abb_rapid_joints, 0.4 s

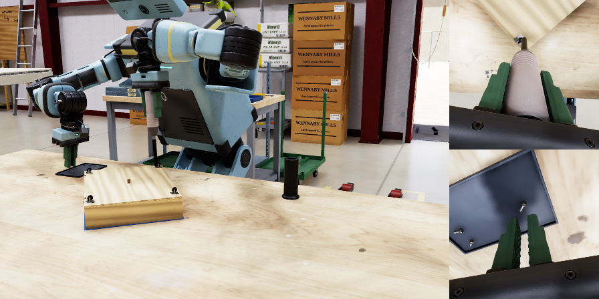R joints 97 32 -85 114 68 -101 165, 429 -143 796, 1 -18 -98, 100 9 0, 10. L joints 130 46 -86 135 104 -96 89, 350 176 979, 1 5 -100, -1 -100 -5, 33. Torso joints 379. Base. Camera 1254 1145 1168, -77 -60 -22, -61 79 -1
T_ROB_R: MoveAbsJ [97.4,32.2,-84.6,113.6,68.2,-101.4,164.5], vmax, fine, tool0;
T_ROB_R: g_MoveTo 10.0;
T_ROB_L: MoveAbsJ [130.4,45.9,-85.6,134.9,103.8,-96.2,89.2], vmax, fine, tool0;
T_ROB_L: g_MoveTo 33.2;
Set_torso [379.0];
Set_base [0.0,0.0,0.0];

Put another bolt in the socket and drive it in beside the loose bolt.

T_ROB_L: MoveAbsJ [130.5,46.1,-85.3,134.8,104.3,-96.2,88.9], vmax, fine, tool0;
T_ROB_L: g_MoveTo 0.6;
